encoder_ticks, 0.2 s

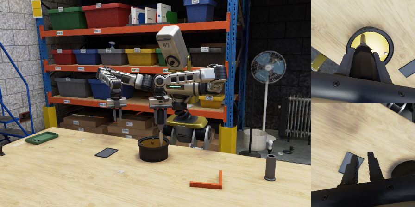R joints 124 63 -120 121 -77 83 -165, 369 -262 163, -1 1 -100, -61 79 1, 19. L joints 113 20 -104 87 -69 85 94, 461 56 207, 1 1 -100, 51 -86 0, 34. Torso joints 332. Base. Camera 1634 596 602, -88 -42 -23, -43 90 -3
3453,2766,687,3419,1172,2997,169,19,3332,2275,861,3042,1265,3018,3123,34,332,0,0,2048

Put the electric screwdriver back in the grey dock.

3454,2767,687,3421,1172,2997,170,19,3339,2276,866,3040,1271,3026,3121,24,332,0,0,2048
